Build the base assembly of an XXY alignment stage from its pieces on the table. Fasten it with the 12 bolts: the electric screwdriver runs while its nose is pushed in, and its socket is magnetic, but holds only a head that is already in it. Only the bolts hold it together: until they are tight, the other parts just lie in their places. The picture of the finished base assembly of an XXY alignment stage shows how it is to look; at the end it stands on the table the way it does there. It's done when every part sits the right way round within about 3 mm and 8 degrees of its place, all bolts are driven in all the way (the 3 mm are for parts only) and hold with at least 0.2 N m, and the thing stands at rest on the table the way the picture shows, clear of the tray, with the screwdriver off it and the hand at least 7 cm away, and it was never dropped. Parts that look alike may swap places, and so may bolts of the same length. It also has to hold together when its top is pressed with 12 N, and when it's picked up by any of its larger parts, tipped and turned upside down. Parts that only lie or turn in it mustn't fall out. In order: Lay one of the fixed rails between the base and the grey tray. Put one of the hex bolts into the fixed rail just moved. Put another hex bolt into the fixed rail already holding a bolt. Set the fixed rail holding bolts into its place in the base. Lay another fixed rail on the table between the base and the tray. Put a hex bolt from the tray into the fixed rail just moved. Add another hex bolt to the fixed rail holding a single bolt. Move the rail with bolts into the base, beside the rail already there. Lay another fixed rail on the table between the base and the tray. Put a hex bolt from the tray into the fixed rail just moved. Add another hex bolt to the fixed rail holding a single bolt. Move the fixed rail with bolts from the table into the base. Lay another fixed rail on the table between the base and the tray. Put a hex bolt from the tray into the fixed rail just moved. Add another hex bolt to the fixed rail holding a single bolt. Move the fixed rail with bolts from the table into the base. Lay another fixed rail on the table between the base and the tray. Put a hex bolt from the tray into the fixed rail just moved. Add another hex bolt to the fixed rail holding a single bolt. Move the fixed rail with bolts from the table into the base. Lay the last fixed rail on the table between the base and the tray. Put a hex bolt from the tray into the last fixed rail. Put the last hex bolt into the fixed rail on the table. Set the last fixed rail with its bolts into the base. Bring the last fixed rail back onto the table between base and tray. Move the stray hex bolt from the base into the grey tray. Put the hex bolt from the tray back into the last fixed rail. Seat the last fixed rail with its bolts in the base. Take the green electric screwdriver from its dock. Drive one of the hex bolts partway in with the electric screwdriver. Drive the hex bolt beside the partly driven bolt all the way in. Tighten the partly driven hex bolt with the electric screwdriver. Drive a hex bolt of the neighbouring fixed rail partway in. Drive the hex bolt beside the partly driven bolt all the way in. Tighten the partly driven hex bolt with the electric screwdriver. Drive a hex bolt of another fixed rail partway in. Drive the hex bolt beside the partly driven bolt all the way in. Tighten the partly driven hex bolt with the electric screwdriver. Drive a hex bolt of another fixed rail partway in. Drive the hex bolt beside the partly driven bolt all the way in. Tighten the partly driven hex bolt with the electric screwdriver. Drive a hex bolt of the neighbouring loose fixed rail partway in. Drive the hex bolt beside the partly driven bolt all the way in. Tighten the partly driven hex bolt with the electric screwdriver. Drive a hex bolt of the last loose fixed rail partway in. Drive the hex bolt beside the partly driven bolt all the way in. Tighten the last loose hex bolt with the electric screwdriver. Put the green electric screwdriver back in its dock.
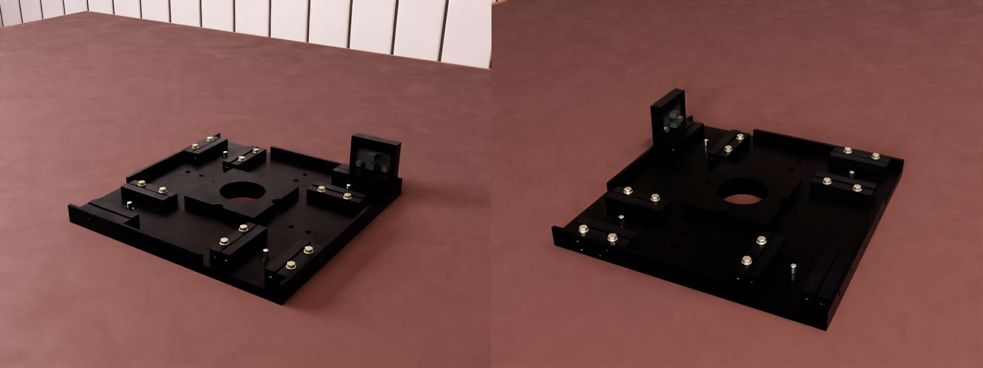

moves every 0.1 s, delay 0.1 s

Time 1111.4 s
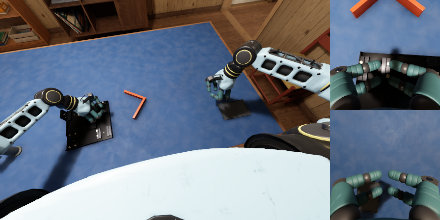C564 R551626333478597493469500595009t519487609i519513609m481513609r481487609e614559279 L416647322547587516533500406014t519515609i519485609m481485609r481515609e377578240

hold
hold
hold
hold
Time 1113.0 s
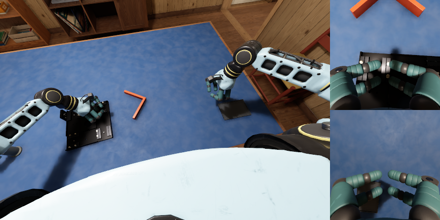C564 R551626333478597493469500595009t519487609i519513609m481513609r481487609e614559279 L416647322547587516533500406014t519515609i519485609m481485609r481515609e377578240

hold
hold
hold
hold
hold
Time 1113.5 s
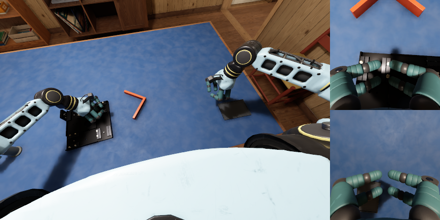C564 R551626333478597493469500595009t519487609i519513609m481513609r481487609e614559279 L416647322547587516533500406014t519515609i519485609m481485609r481515609e377578240

hold
hold
hold
hold
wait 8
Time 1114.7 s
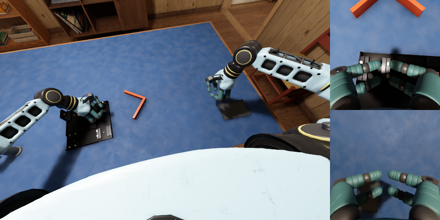C564 R551626333478597493469500595009t519487609i519513609m481513609r481487609e614559279 L416647322547587516533500406014t519515609i519485609m481485609r481515609e377578240

hold
L500498499
L500497499
L500494499
L500492499
L500491498500500502500
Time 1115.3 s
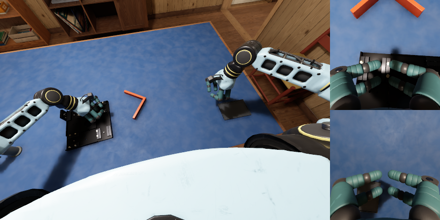C564 R551626333478597493469500595009t519487609i519513609m481513609r481487609e614559279 L416646322547587516533500406014t519515609i519485609m481485609r481515609e377577240

L498489498499501504500t500503500i500497500m500498500r500502500
L497488497498502508500t500512502i500488502m500488502r500512502
L494487496496503512500t500512503i500488503r500512503
L493486496495503515500m500490502
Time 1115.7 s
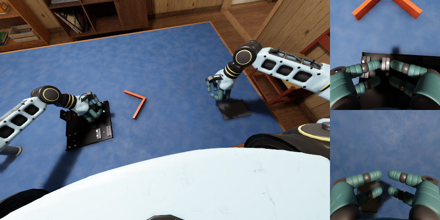C564 R552626333478597493469500595009t519487609i519513609m481513609r481487609e614559279 L415643321542589515532500405026t519521610i519480610m481480610r481520610e376575240

L491486496494503517500i500495501
L492487497495503515500
L494491497496503512500
L496494498497502508500
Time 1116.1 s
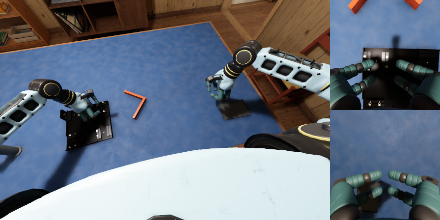C564 R551626333478597493469500595009t519487609i519513609m481513609r481487609e614559279 L412639320527596509529501404038t519527612i519473612m481473612r481527612e376574243

hold
hold
hold
hold
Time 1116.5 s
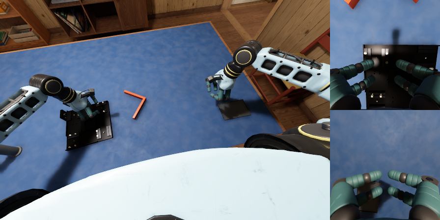C564 R551626333478597493469500595009t519487609i519513609m481513609r481487609e614559279 L411638320523597507528500404039t519527612i519472612m481473612r481527612e376573244

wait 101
R500496498 L500498499
R500491497 L500495499
R501481495499500501500 L500489499
R502469493499500502500 L500483499
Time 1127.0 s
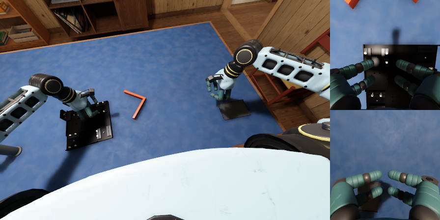C564 R551624333477597493469500595009t519487609i519513609m481513609r481487609e614558279 L411637320522597506528500404039t519527612i519472612m481473612r481527612e376573243

R502458491499500503500 L500478499
R502451489499499503500 L500474499
R502454489499500503500 L500476499
R502463490 L500480499
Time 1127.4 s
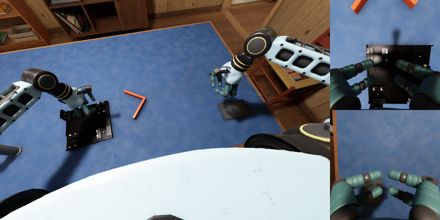C564 R552611330475596492469499595009t519487609i519513609m481513609r481487609e616551276 L411630320522597507528500404039t519527612i519472612m481473612r481527612e375571243

R502476493499500502500 L500486499
R501486496
hold
hold
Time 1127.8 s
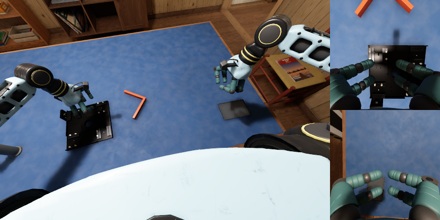C564 R552605329473596492469499595009t519487609i519513609m481513609r481487609e617549274 L411627320522597507528500404039t519527612i519472612m481473612r481527612e375570243

R500499499
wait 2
B497500500
B486500500
B471499500
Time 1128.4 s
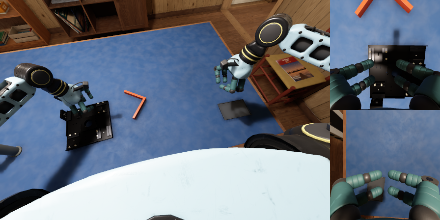C564 R552605328473596491469500595009t519487609i519513609m481513609r481487609e618549272 L411627319522597506528500404039t519527612i519472612m481473612r481527612e375570241

B457499500
B448499500
B444499500
B446499500
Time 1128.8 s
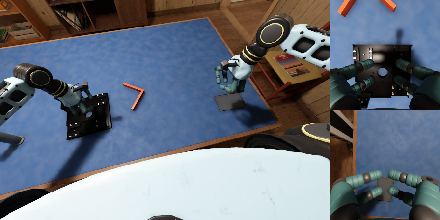C564 R557605325473596492469500595009t519487609i519513609m481513609r481487609e623549270 L416628316522597507528500404039t519527612i519472612m481473612r481527612e380571239

B454499500
B467499500
B483499500
hold
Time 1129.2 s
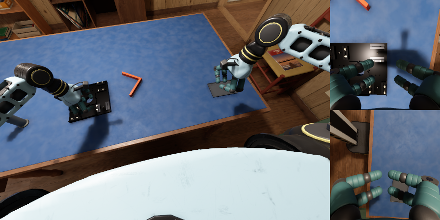C564 R558609329473596492468499595009t519487609i519513609m481513609r481487609e623554275 L417631319522597507529500404039t519527612i519472612m481473612r481527612e381575243

hold
hold
hold
hold
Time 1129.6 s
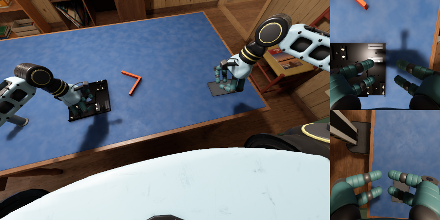C564 R559606331473596491469500595009t519487609i519513609m481513609r481487609e624550276 L418629322522597506528500404039t519527612i519472612m481473612r481527612e382571245

hold
hold
hold
hold
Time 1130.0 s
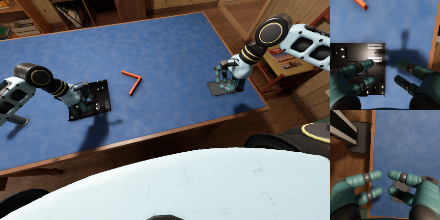C564 R559606331473596492469500595009t519487609i519513609m481513609r481487609e624550277 L418628322522597507528500404039t519527612i519472612m481473612r481527612e382571245

hold
hold
hold
hold
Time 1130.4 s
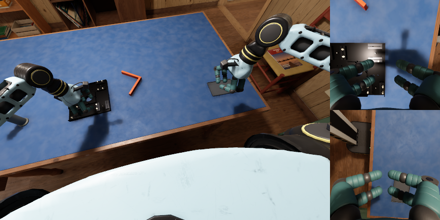C564 R559606331473596492469500595009t519487609i519513609m481513609r481487609e624550276 L418628322522597506528500404039t519527612i519472612m481473612r481527612e382571245

hold
L500499498
L500496496
L499492493
L498487489
L498482485
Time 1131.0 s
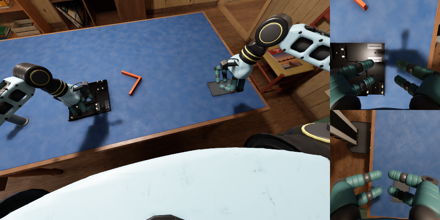C564 R559606331473596492469500595009t519487609i519513609m481513609r481487609e624550276 L418627321522597507528500404039t519527612i519472612m481473612r481527612e381570244

L498479483
L497479483
L497482486
L498487490
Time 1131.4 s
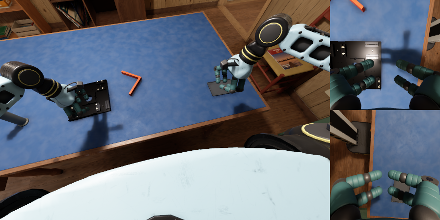C564 R559606331473596491469500595009t519487609i519513609m481513609r481487609e624550276 L418621316522597507528501404039t519527612i519472612m481473612r481527612e379566239

hold
hold
hold
L500499498
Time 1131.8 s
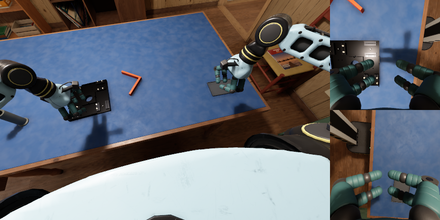C564 R559606331473596492469500595009t519487609i519513609m481513609r481487609e624550276 L417619314522597507528500404039t519527612i519472612m481473612r481527612e379565238

hold
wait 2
L505500499500501498500
L514501500501503494500
L526501500501506489500e505514503
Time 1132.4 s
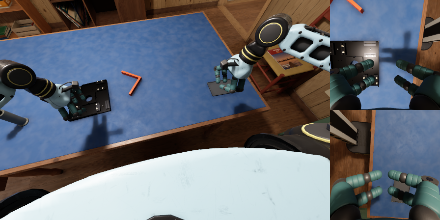C564 R559606331473596492469500595009t519487609i519513609m481513609r481487609e624550276 L418619314523597506528500404039t519527612i519472612m481473612r481527612e379565238

L540501499502509483500e508523503
L551499498503510476500e511532502
L559496497505510470500e515539498
L561491495506509464500e519546492
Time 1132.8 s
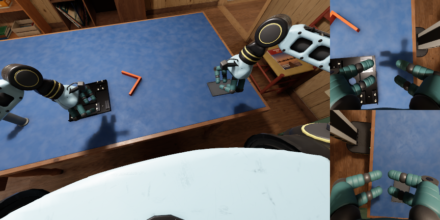C564 R559606331473596491469500595009t519487609i519513609m481513609r481487609e624550276 L433619314545589505517497402039t519527612i519472612m481473612r481527612e381574239

L558485493508507459500e524551484
L548481492510502455500e530554474
L532478492512496454500e535553463
L512478492513488454500e540550452
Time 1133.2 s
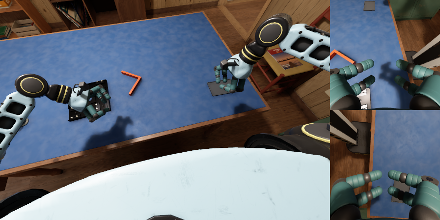C564 R559606331473596491469500595009t519487609i519513609m481513609r481487609e624550276 L450613312579561509511500401039t519527612i519472612m481473612r481527612e389589233

L490481490514481457500e543543442
L469488486513474461500
L451496480512469468500e547524431
L439503472510466474500
